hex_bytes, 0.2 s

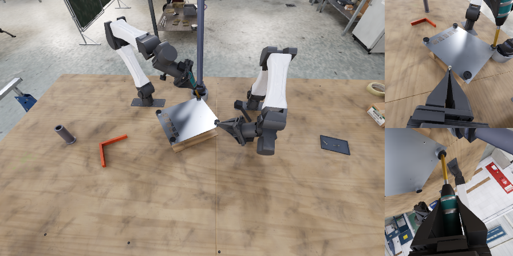R -20 508 661, 82 56 7, 18 -37 91, 33. L 93 563 467, -80 51 31, 42 12 90, 2. Camera 719, -3 78 62, 100 4 0

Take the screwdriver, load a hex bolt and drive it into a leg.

7D87EB7BF7BC7CF846B1A800800800800800800FFF
